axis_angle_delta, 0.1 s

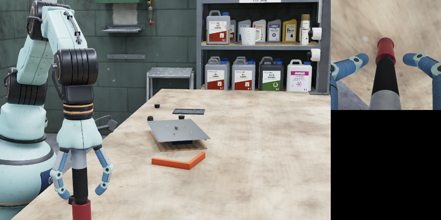R 340 -526 884, -1 -2 -100, 50 -86 1, 62, tips 0 -39 147, 34 19 147, -34 20 147. Base. Camera 685 -1395 1244, -18 96 -21, 98 18 -1

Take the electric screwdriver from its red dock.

position: 0.0 0.0 -0.2; rotation: -0.19 0.17 -0.97 0.1; gripper: 6.2; index: 0.0 0.0 0.0; middle: -0.1 -0.1 0.1
base: 0.0 0.0 0.0
